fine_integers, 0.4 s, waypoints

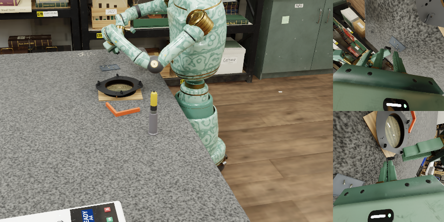R 469 -85 156, 27 66 -70, 27 65 71, 1. L 475 -35 183, -26 -66 -70, 84 20 -50, 26. Base. Camera 816 2150 975, -25 -84 -47, -96 27 4
46906,-8495,15593,5452,27182,11376,123,47536,-3525,18296,15165,23059,-11266,2561,0,0,0

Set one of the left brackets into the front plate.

46906,-8494,15595,5451,27182,11377,260,46585,-5858,15838,15461,22799,-11475,2561,0,2,0
